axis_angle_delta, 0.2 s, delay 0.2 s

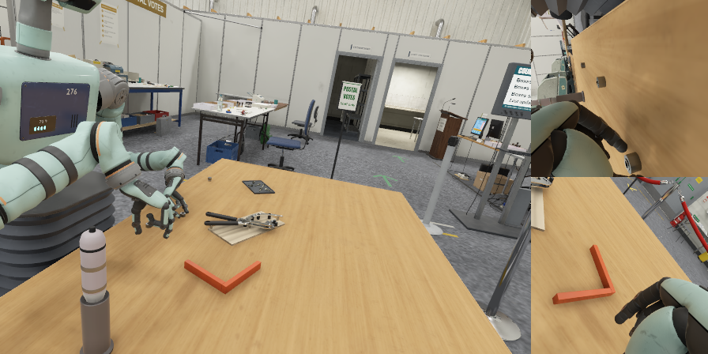R 443 -118 123, -1 0 -100, 98 18 -1, 29, tips 13 11 105, 12 68 106, 5 36 62. L 355 198 12, 70 -12 -71, 17 99 -1, 17, tips 13 -19 104, 13 -60 106, 5 -37 62. Base. Camera 746 -626 449, -16 94 -30, 97 21 14

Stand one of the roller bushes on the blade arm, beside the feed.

right position: 0.0 0.0 0.0; gripper: 2.9; thumb: 0.0 0.0 0.0; index: 0.0 0.0 0.0; middle: -0.1 0.1 0.0
left position: -0.1 0.0 -0.1; rotation: 0.41 0.91 -0.06 0.1; gripper: 0.8; thumb: 0.0 -0.6 0.0; index: 0.0 0.6 0.0; middle: 0.0 0.0 0.0
base: 0.0 0.0 0.0
